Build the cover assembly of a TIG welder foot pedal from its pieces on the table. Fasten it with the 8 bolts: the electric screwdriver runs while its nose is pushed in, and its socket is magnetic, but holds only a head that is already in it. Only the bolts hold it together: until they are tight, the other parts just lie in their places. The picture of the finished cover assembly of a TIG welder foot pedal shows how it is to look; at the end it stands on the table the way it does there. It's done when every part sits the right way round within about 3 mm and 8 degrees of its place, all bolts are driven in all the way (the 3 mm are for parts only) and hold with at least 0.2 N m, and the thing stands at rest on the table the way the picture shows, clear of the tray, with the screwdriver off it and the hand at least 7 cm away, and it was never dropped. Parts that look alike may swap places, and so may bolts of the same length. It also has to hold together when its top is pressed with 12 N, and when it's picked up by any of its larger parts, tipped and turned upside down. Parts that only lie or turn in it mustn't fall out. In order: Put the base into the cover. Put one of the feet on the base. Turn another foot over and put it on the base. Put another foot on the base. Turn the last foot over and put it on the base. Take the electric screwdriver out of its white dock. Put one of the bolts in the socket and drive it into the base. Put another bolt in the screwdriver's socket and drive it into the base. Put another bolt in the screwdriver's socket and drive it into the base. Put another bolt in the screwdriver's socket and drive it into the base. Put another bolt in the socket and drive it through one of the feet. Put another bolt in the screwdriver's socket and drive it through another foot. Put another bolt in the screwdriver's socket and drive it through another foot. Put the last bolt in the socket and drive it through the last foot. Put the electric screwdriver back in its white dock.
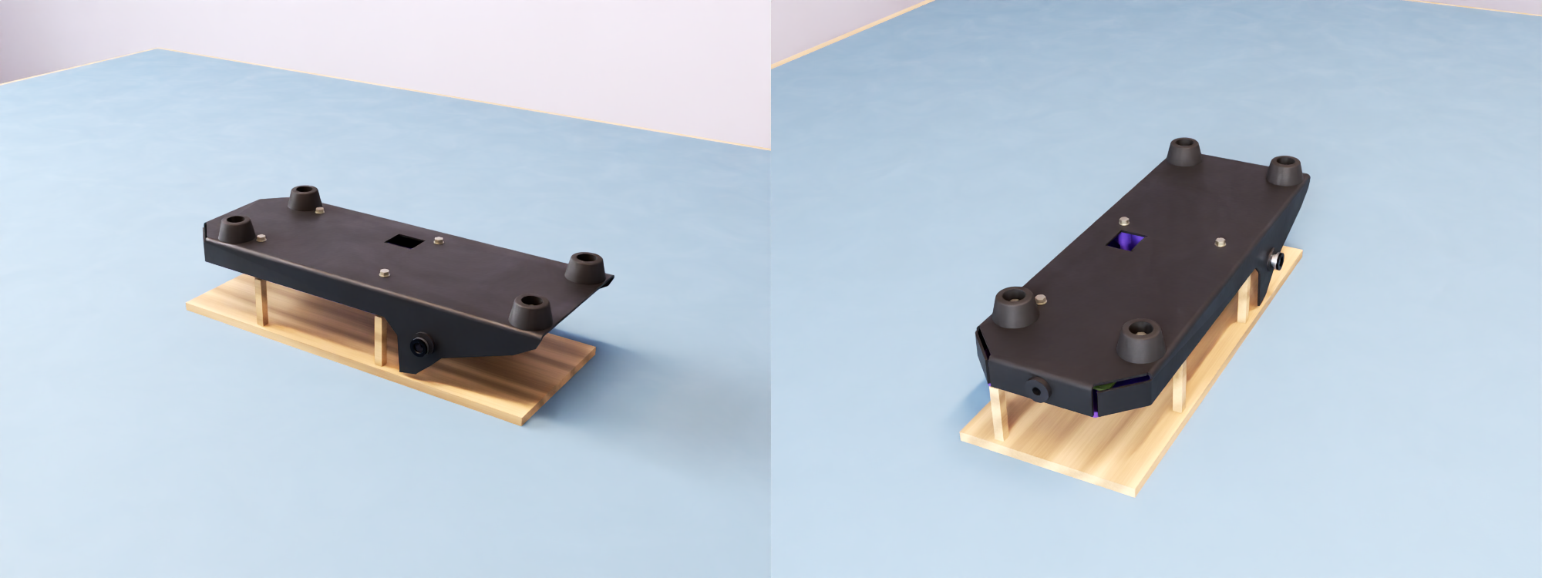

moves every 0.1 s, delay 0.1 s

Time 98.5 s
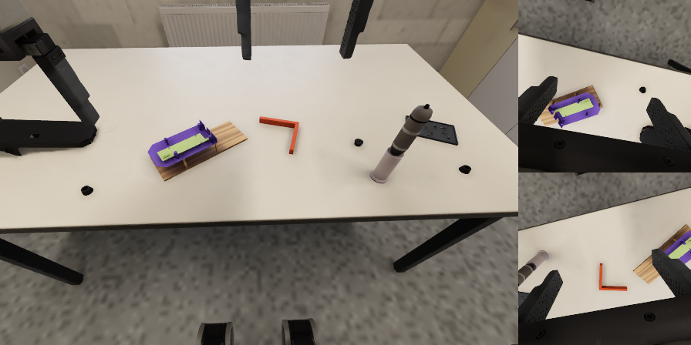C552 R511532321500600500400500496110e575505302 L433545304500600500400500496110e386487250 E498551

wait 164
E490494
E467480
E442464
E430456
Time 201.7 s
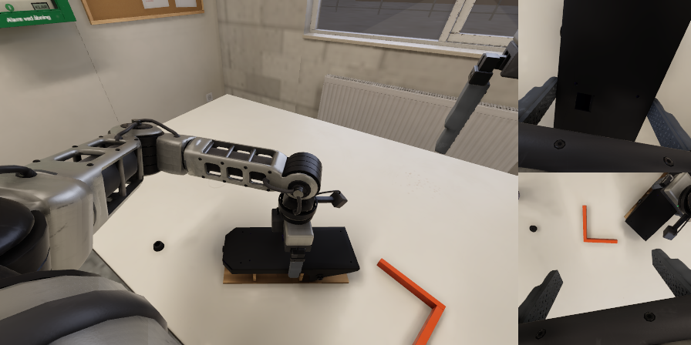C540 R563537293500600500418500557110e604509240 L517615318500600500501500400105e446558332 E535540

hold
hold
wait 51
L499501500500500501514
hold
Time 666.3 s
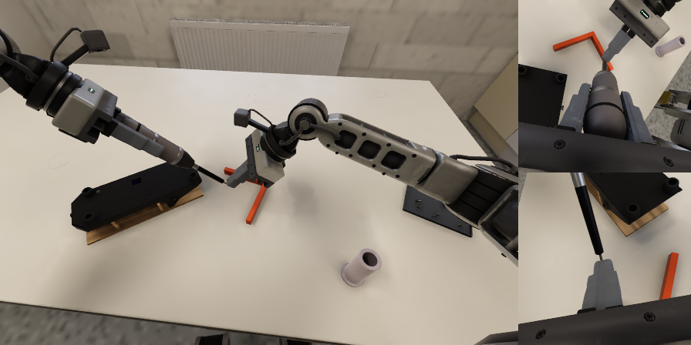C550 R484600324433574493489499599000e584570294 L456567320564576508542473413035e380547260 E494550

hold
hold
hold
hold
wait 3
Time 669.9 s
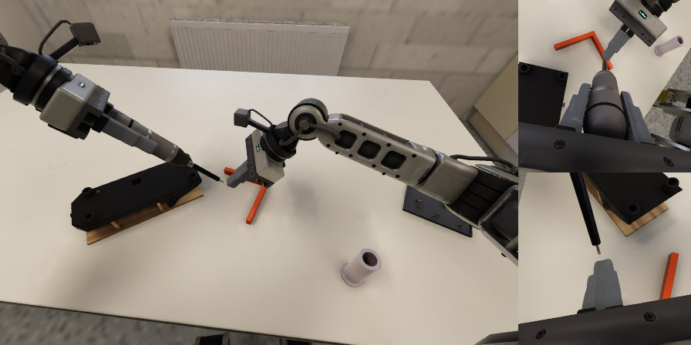C550 R484600324433574493489499599000e584570294 L455566320564576508542473413035e380547260 E494550

hold
hold
hold
hold
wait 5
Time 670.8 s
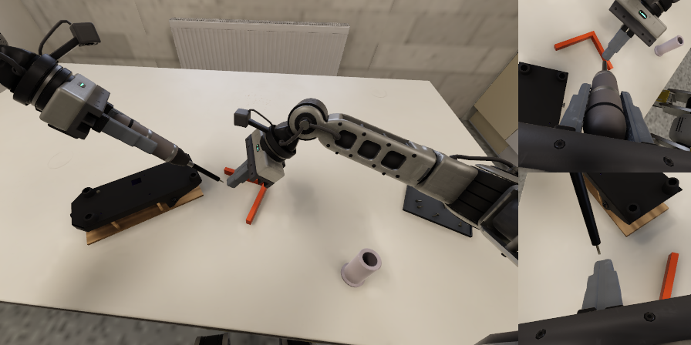C550 R484600324433574493489499599000e584570294 L455566320564576508542473413035e380547260 E494550

hold
hold
hold
hold
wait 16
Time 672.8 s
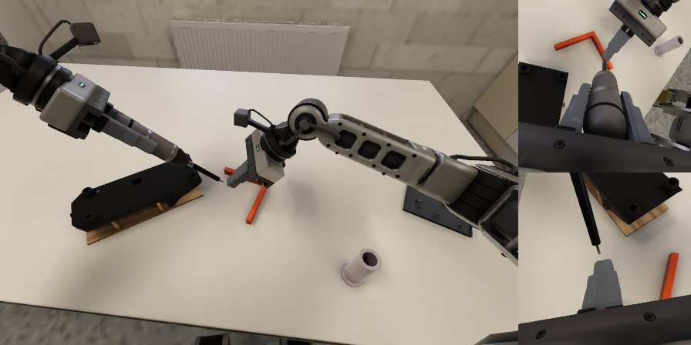C550 R484600324433574493489499599000e584570294 L455566320564576508542473413035e380547260 E494550

hold
hold
hold
hold
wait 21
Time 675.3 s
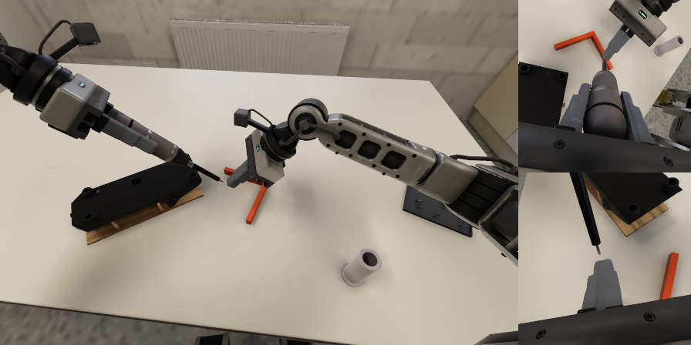C550 R484600324433574493489499599000e584570294 L455566320564576508542473413035e380547260 E494550

hold
hold
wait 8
R499500500500500500514 L500498500
R492500503500500500506 L496491500500500501500
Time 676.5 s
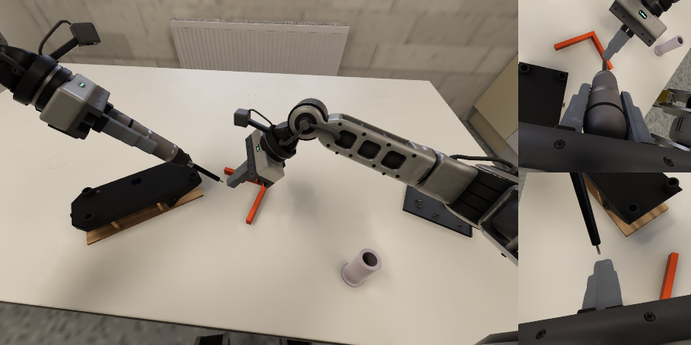C550 R484600324433574493489499599014e584570294 L455566320564576508542473413035e380547260 E494550

R481500508500500500494 L491483499500500504500
R469497513 L484478500499500510500
R460495517500500500503 L478476501498500514500
R455494519 L476480502498500517500
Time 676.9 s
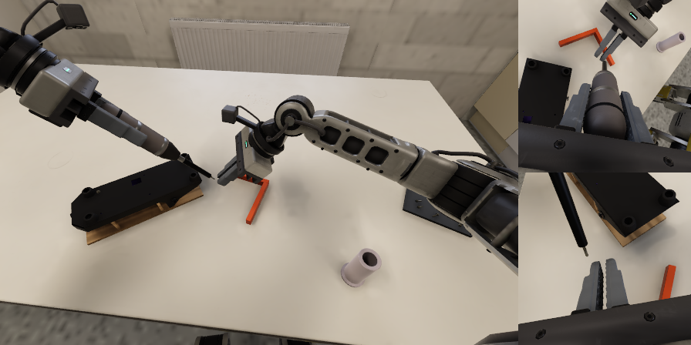C550 R474599328433574493489500599009e571569300 L450559320556583507545477414035e381541264 E494550

R454494519 L475487503499500518500
R455497518 L476494503498500519500
R458502517 L477500503498500519500e505485510
R467510514 L481508503498500519500e504482507
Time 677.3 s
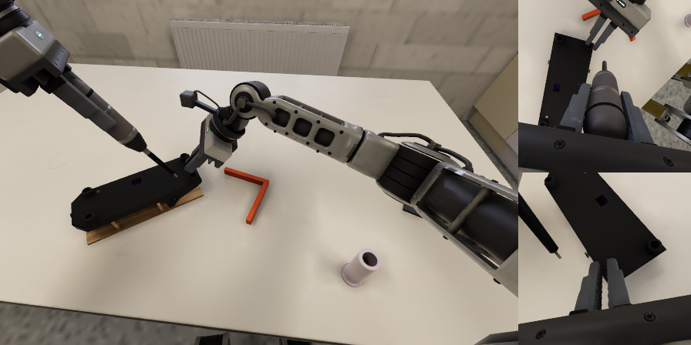C550 R455598336433574492488500599008e551565304 L439555321531595504550487414035e383535269 E494550

R479517510e474500497 L486515503498500518500e504482506
R490518506 L494519503498500516500e505485507
R497517503 L500521503499500512500e506491508
R499508501 L502516502500500507500
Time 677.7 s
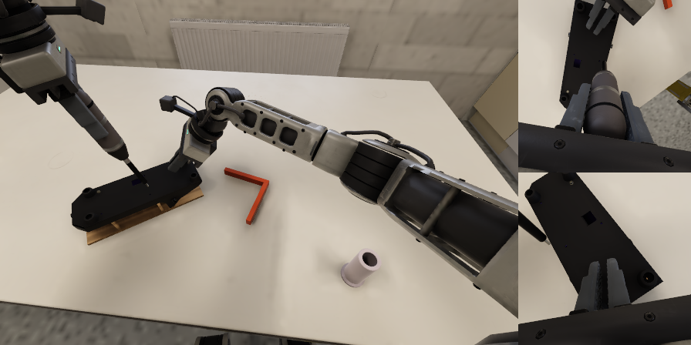C550 R447604340433574492489500599008e543565303 L434562322506600501552498414035e385529272 E494550

R501504499500501500500 L502514499500500503500
L501508499
L500502500
R500500500
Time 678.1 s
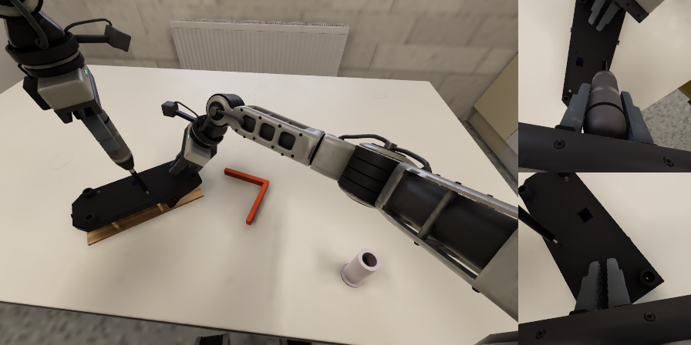C550 R447606340433574493489500599008e543566302 L435568323502600501552500414035e385530272 E494550

hold
hold
hold
hold
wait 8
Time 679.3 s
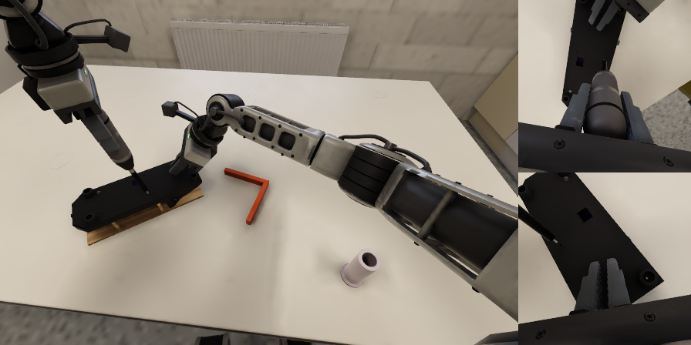C550 R447606340433574493489500599008e543566302 L435568323502600501552500414035e385530272 E494550

hold
hold
hold
hold
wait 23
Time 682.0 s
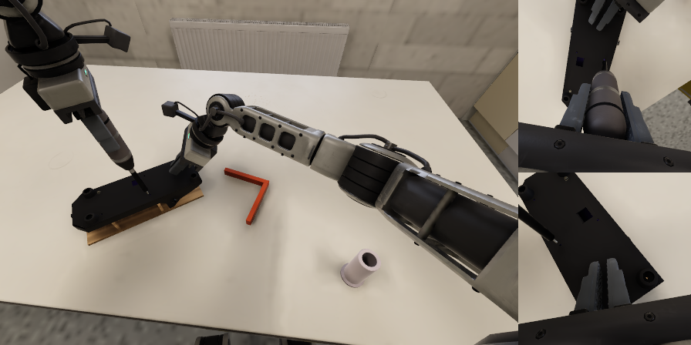C550 R447606340433574493489500599008e543566302 L435568323502600501552500414035e385530272 E494550

hold
hold
hold
hold
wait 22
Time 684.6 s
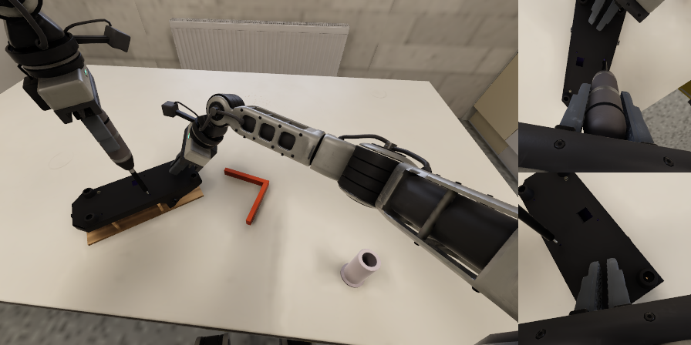C550 R447606340433574493489500599008e543566302 L435568323502600501552500414035e385530272 E494550

hold
hold
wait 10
L501500501
L501501502
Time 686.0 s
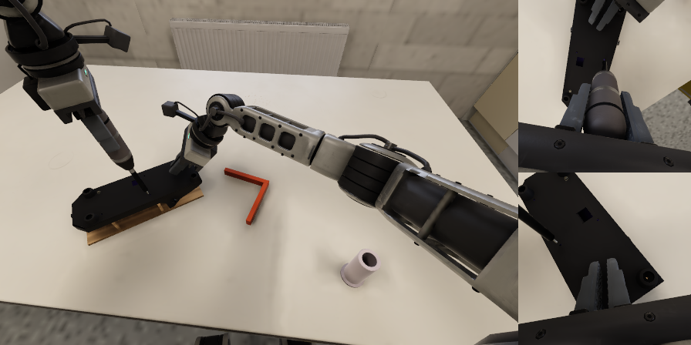C550 R447606340433574493489500599008e543566302 L435568323502600501552500414035e385530272 E494550

L501502501
L501502500
L500503500
L500502500
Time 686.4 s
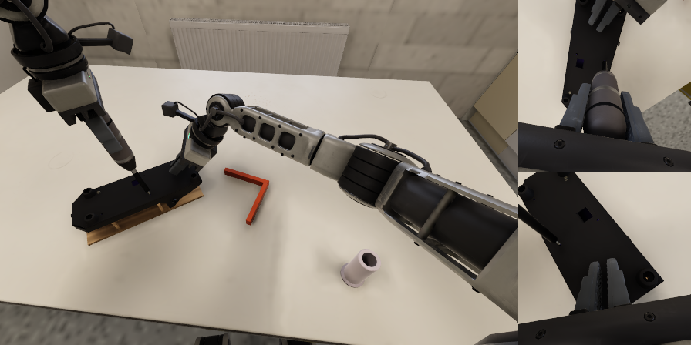C550 R447606340433574493489500599008e543566302 L435569323502600501552500414035e385531272 E494550

L500501500
L500501500
L500502500
L500502500
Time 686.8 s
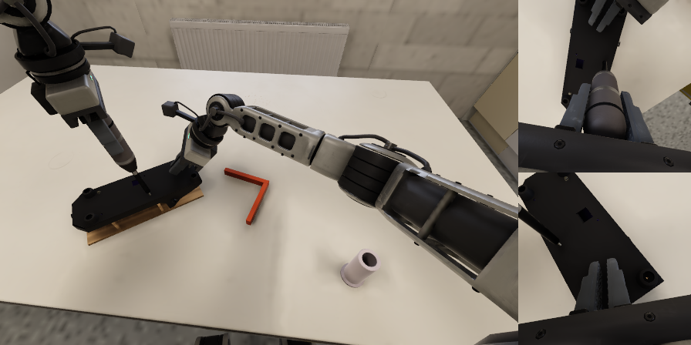C550 R447606340433574493489500599008e543566302 L435570323502600501552500414035e385531272 E494550

L500501500
L500501500
hold
hold
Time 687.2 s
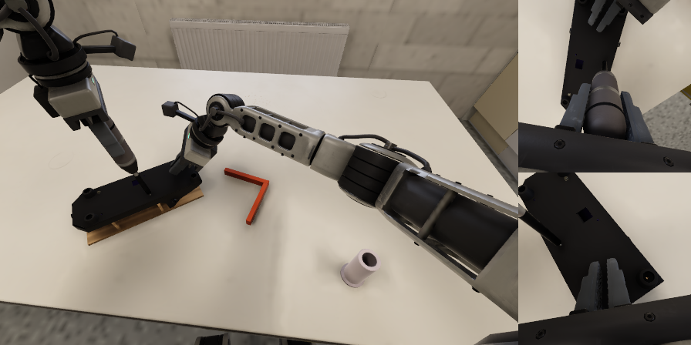C550 R447606340433574493489500599008e543566302 L435571323502600501552500414035e385532272 E494550

hold
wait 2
Le502510503
hold
hold
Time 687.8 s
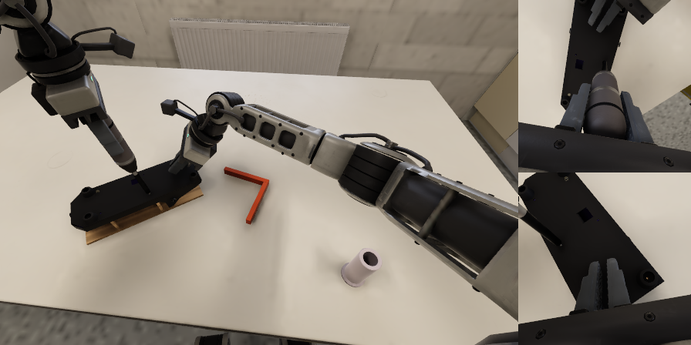C550 R447604340433574493489500599008e543565303 L435569323502600501552500414035e386532273 E494550

hold
hold
hold
hold
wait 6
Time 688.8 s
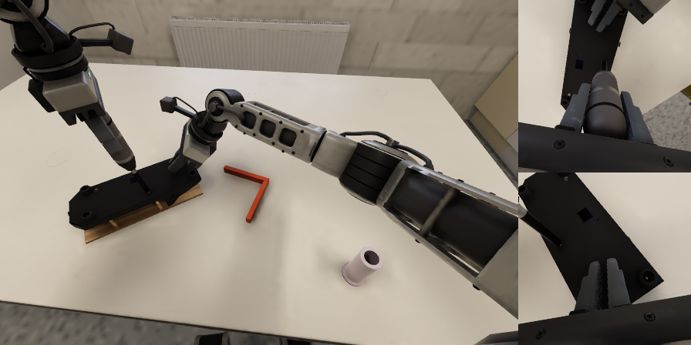C550 R447604340433574493489500599008e543565303 L435569323502600501552500414035e386532273 E494550

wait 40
R500501500 L501500500
R500504500 L501503500
R500506500 L500505500
R500507500 L500507500
R500506500
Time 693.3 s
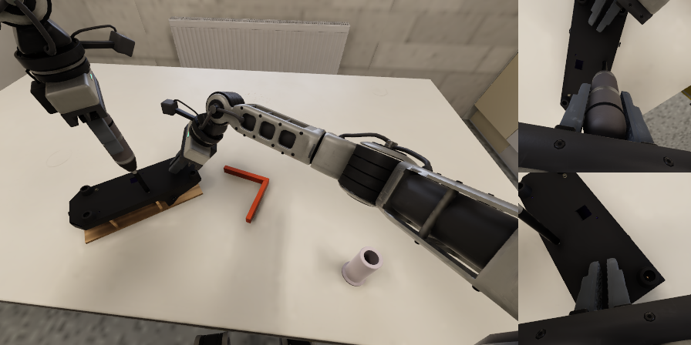C550 R447606340433574493489500599008e543566303 L435570323501600501552500414035e386532273 E494550

hold
R500504500500500500500
hold
hold
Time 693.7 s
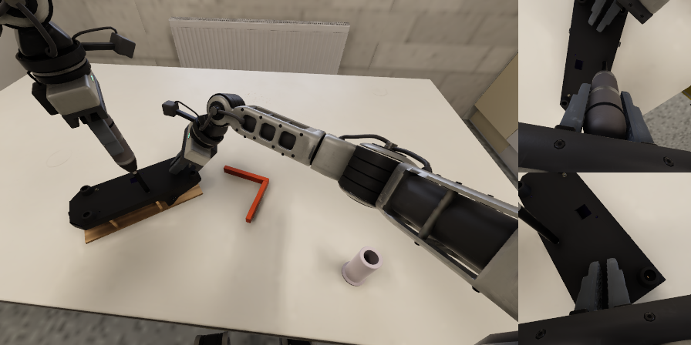C550 R447606340432573493489499599008e543566303 L435570323501600501552500414035e386532273 E494550

R500505500 L500505500
R500506500
R500507500 L500505500
L500506500
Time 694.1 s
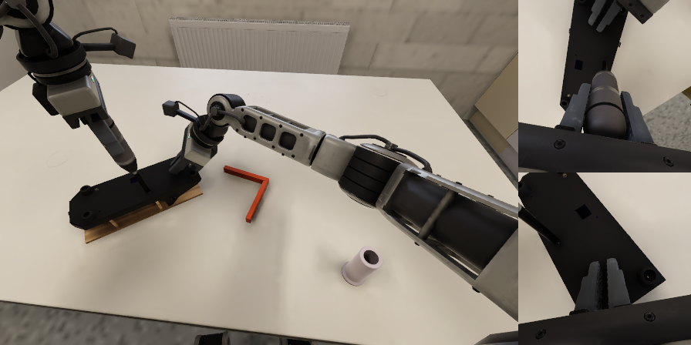C550 R446606340432573493489499599008e543566303 L435570323501600501552501414035e385532273 E494550

R500508500
hold
hold
L499506501
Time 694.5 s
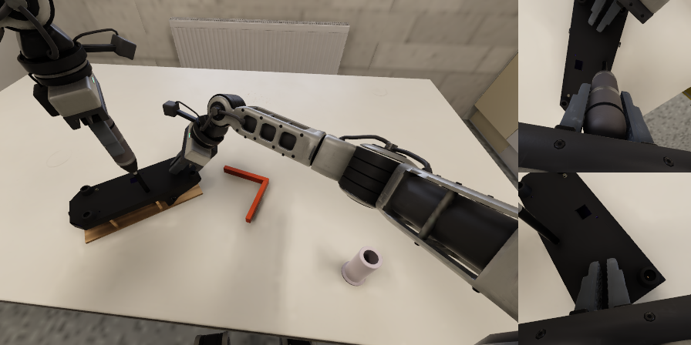C550 R446606340432573493489499599008e543566303 L435570323501600501552501414035e385533273 E494550

hold
hold
L500506500
hold
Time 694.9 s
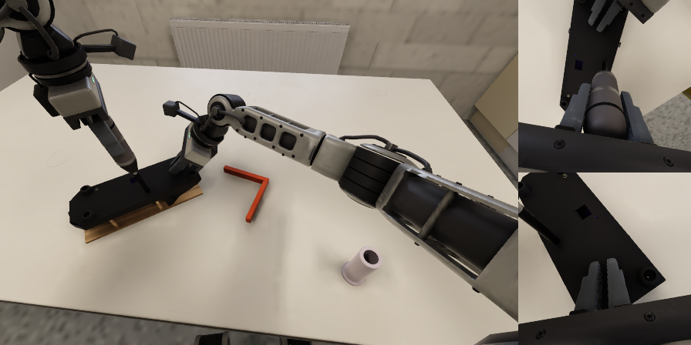C550 R446606340432573493489499599008e543566303 L435571324501600501552500414035e385533273 E494550

hold
hold
L499506501
hold
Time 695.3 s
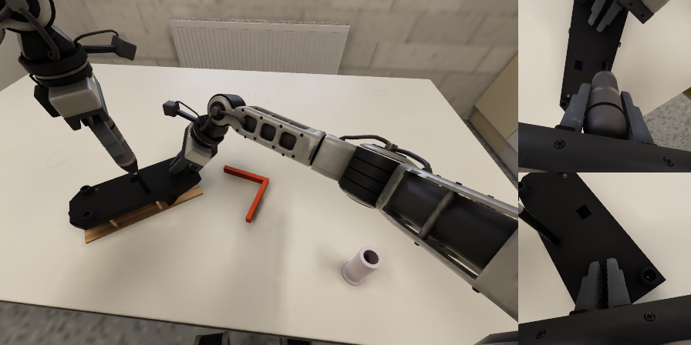C550 R446606340432573493489499599008e543566303 L435571324501600501552500414035e385533273 E494550

hold
L500506500
hold
L500507500
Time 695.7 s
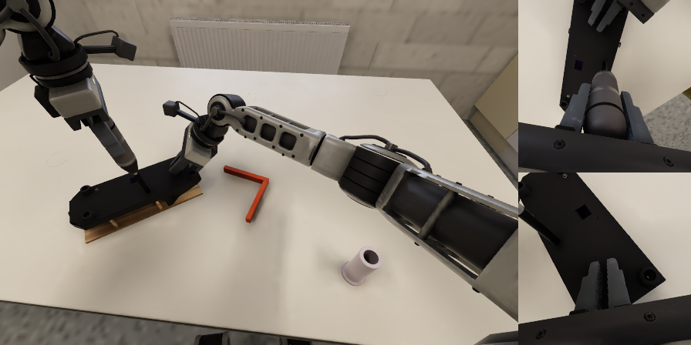C550 R446606340432573493489499599008e543566303 L435571323501600501552501414035e385533273 E494550

hold
hold
R500509500
hold
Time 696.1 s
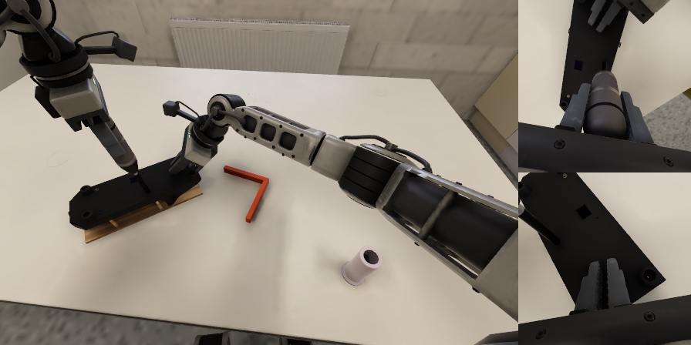C550 R446606340432573493489499599008e543566303 L435571323501600501552501414035e385533273 E494550

hold
hold
hold
L499507501
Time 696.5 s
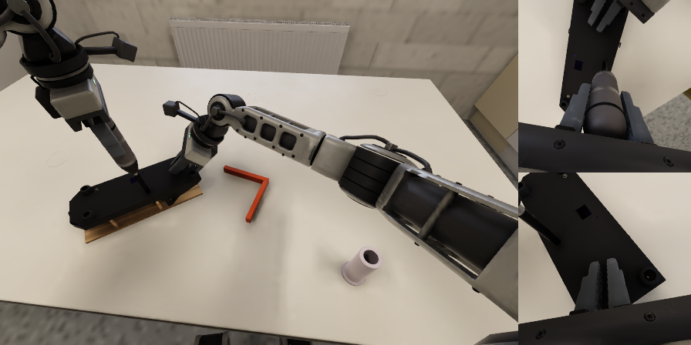C550 R446606340432573493489499599008e543566303 L435571323501600501552501414035e385533273 E494550

hold
hold
hold
hold
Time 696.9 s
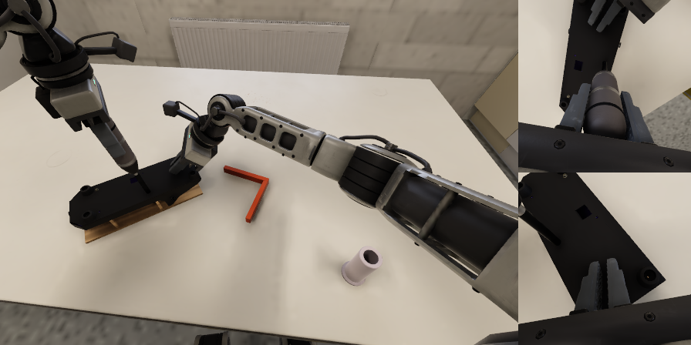C550 R446606340432573493489499599008e543566303 L435571324501600501552500415035e385533273 E494550

hold
hold
hold
hold
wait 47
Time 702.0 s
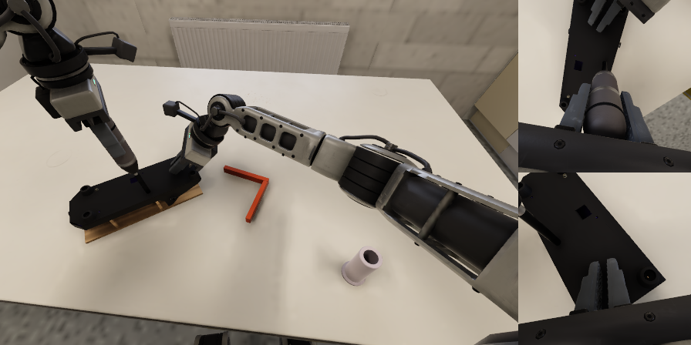C550 R446606340432573493489499599008e543566303 L435571324501600501552500414035e385533273 E494550

hold
hold
hold
hold
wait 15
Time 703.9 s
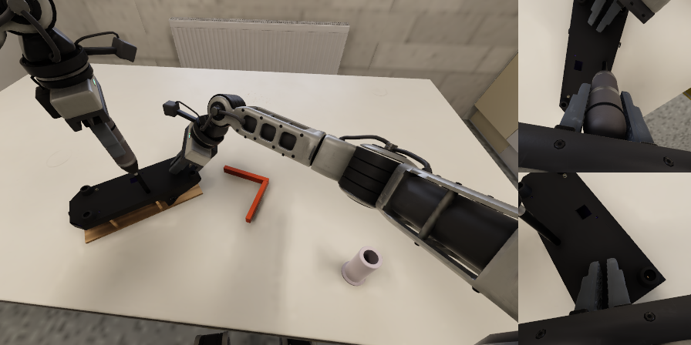C550 R446606340432573493489499599008e543566303 L435571324501600501552500414035e385533273 E494550

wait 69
L500506500
L500503500
L499500500
L499497501
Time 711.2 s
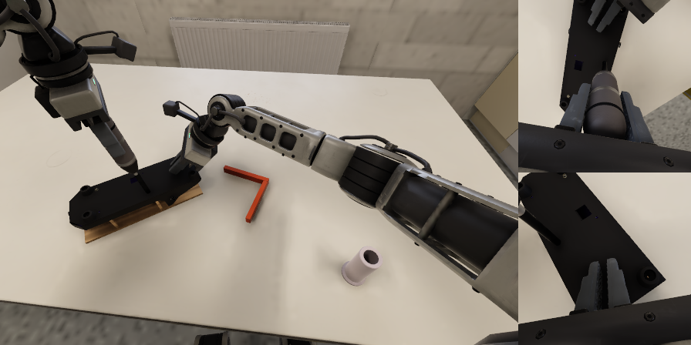C550 R446606340432573493489499599008e543566303 L435571323501600501552501414035e385533273 E494550

L500494500
L500490500
R500508500 L500485500
R503501500 L498485501500497499500e500489500
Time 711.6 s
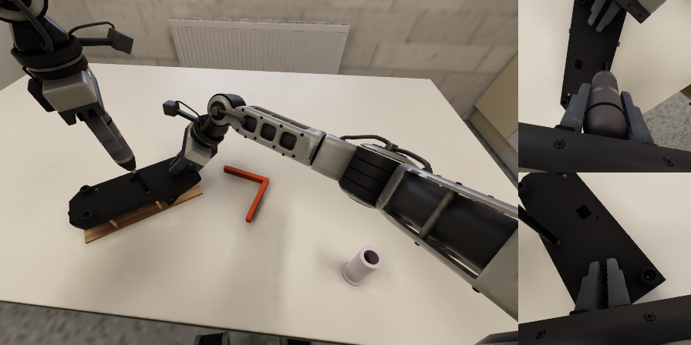C550 R446606340432573493489499599008e543566303 L435567323502600501552500414035e386531273 E494550

R508493500e509494504 L497485501500493498500
R516487500501500497500 L498484499500487495500e496491495
R524485500501500494500e521494508 L500483498499482493500
R535487499501500493500 L502483498499480492500e495494493
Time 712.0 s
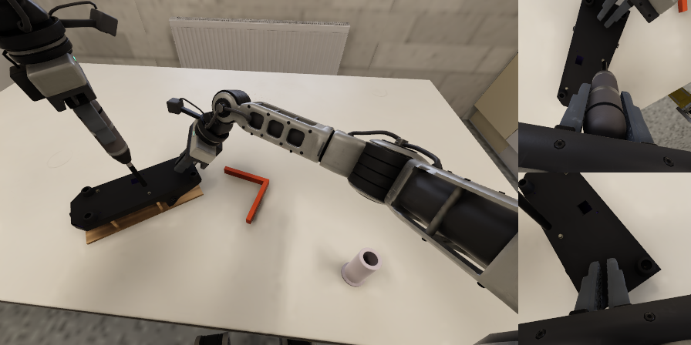C550 R455601340436577494489499599008e549563305 L435560323510600502569495427035e385529271 E494550

R546494497500500492503e538498504 L504489498498479492500
R552494496501499493503 L506488499498479492500e496495494
R554499495501499493496e543500498 L507492498497479492500
R554497496501499493500 L508491499497479491500e496497494
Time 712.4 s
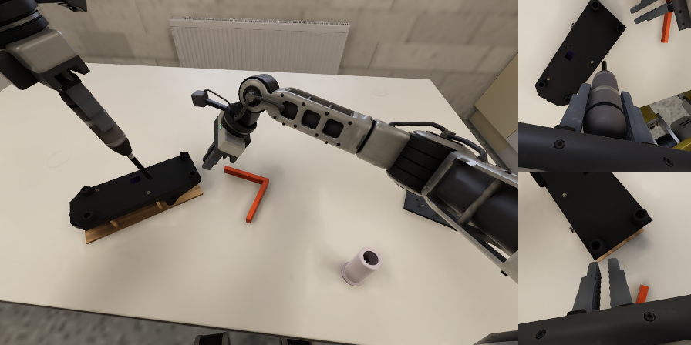C550 R474600338444583495489498599010e566562305 L437557322519598503585485449035e383529269 E494550

R555501495500500493500 L509495498496480491500
R554500497500500494500 L509494499496480492500
R553503496500499494500 L510498498495480492500
R552502496500499494500 L511498498494480491500
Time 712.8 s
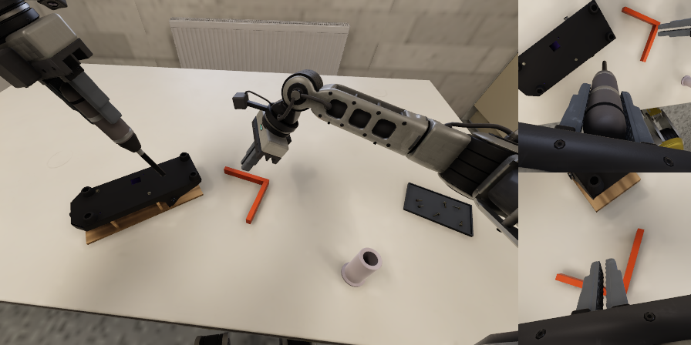C550 R497600337452587496489499599006e584560300 L441555322531595504593471478035e382529267 E494550

R553502496500500493500 L510498498494480491500
R554502496501500493500 L511499498493480491500
R554503496501499494500 L511501499493480491500
R553505497500499494500 L512503499492481491500
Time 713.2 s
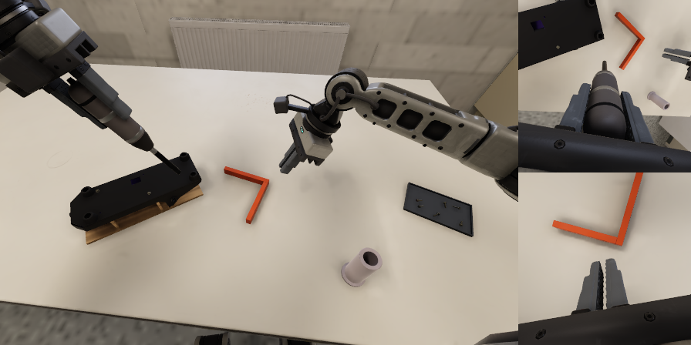C550 R523601335461592497488498599006e599556293 L446555321543590506589457513035e381531265 E494550

R553505497500500494500 L512504499491481491500
R552505496500500494500 L512505499491482490500
R553505496500500494500 L512507498491482490500
R553505496501500494500 L511509499490482491500
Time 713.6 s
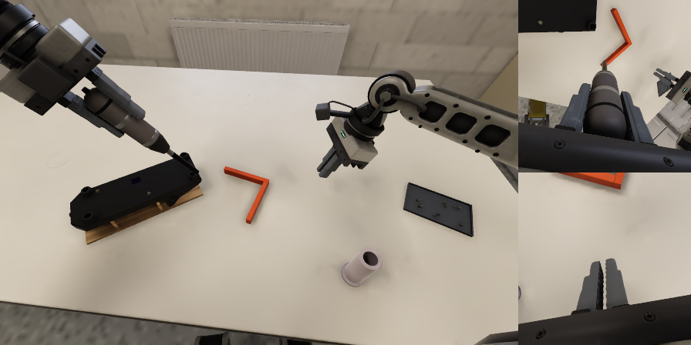C550 R545603333469595497488499599006e610552283 L452558320554584507575449542035e379533263 E494550

R553506495501500494500 L511511499489483491500
R553506495500500494500 L510512499490485491500
R553506495500500493500 L508512500492488493500
R553507495501499493500 L507511501495492496500
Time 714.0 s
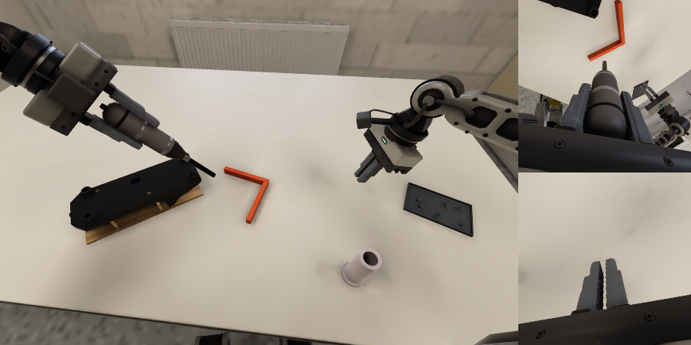C550 R568606331478598498488499599006e619547273 L456564321561579508558449563035e379536261 E494550

R554508496501499493500 L506509501497496498500
R554509496501500493500 L504505500
R553510496500500493500 L502501500500500499500
R553512496501500493500
